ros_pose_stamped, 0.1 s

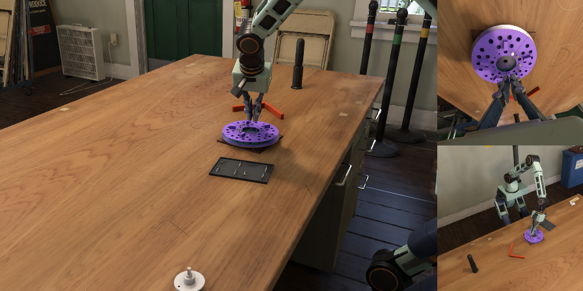R 588 -122 75, 14 -45 -88, 98 18 6, 6. Base. Camera 156 946 509, 41 -81 -42, -89 -46 1
pose: {position: {x: 0.5883, y: -0.1216, z: 0.0753}, orientation: {x: 0.625, y: 0.742, z: -0.133, w: 0.204}}
gripper: {position: 0.0058}
base: {forward: 0.0000, left: 0.0000, turn_left: 0.000}

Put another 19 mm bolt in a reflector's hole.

pose: {position: {x: 0.5882, y: -0.1244, z: 0.0663}, orientation: {x: 0.622, y: 0.742, z: -0.138, w: 0.211}}
gripper: {position: 0.0051}
base: {forward: 0.0000, left: 0.0002, turn_left: 0.000}
